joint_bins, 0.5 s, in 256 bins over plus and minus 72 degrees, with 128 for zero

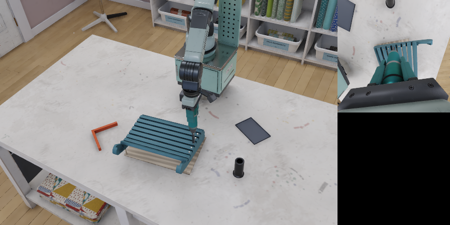R joints -38 33 -20 99 14 50 95, 451 170 263, 0 0 -100, 99 14 0, 37. Camera 1338 677 1272, -59 -41 -69, -51 85 -7

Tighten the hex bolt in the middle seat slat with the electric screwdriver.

128 128 128 128 128 128 128 75
